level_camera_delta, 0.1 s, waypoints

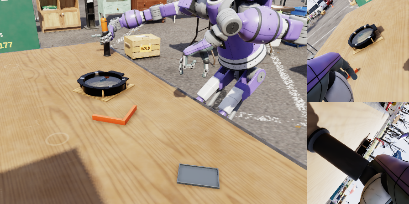R -334 420 1667, -80 14 -58, 59 16 -79, 96, tips 15 -12 123, 21 104 125, 4 106 125, -12 107 121. L 153 356 946, 0 100 0, 95 0 -32, 47, tips 15 -4 123, 15 -89 124, 6 -44 74, -10 -40 66. Base. Camera 531, 1 45 89, 100 -2 0

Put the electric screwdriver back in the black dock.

R554501539499499499500t500500500i500501500m500500500r500500500 L500499500499500500499t500500500m500500500r500500500 B500500500
